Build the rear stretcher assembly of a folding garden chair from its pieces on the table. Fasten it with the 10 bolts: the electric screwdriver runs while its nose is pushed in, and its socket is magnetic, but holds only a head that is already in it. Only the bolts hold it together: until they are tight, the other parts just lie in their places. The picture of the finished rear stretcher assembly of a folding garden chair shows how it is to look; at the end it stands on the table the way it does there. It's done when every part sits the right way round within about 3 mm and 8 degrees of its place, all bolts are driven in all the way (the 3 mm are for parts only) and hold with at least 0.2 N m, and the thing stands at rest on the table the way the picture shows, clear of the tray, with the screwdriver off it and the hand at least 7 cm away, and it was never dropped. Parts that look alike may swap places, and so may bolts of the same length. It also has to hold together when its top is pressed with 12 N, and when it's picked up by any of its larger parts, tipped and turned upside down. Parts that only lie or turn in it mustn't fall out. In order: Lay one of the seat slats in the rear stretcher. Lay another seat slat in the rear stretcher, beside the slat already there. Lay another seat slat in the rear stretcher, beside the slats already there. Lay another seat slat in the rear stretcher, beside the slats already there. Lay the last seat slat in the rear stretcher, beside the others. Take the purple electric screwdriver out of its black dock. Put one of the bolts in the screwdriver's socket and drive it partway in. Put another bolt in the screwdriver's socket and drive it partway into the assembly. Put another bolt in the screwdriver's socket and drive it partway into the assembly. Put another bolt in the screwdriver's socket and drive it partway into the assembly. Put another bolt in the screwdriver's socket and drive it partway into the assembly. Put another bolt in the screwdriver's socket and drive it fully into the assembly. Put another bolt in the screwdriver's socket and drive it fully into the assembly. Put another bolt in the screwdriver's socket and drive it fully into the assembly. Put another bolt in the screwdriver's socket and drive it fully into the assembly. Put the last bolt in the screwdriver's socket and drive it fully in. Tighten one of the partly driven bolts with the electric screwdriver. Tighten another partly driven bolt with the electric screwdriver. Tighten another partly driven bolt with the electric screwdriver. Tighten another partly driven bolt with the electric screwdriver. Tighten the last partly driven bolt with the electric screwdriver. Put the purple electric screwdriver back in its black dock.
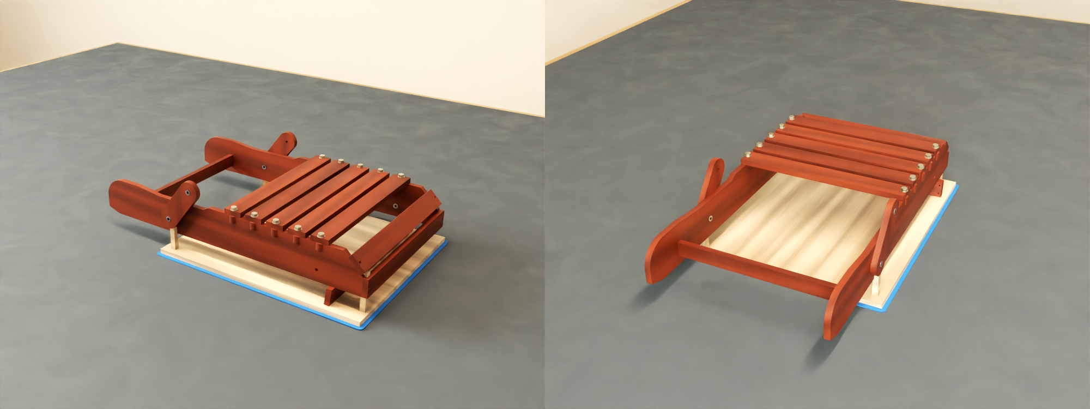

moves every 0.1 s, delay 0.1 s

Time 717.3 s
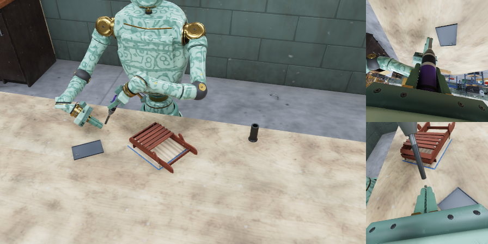C540 R397778576579560488485500401002e358754654 L411743574426566511485500401032e517732586

R501498500
hold
hold
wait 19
R500499501
R501497501
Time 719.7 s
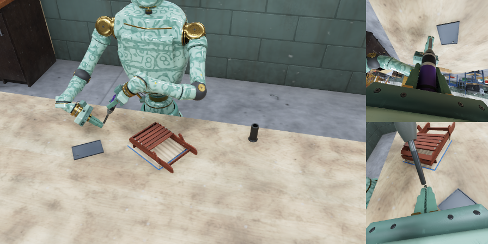C540 R398778576579560489485500401002e358753653 L410743574425566511485500401032e517732587

R502496501
R502497501
R502498501
R502498501
R502498500
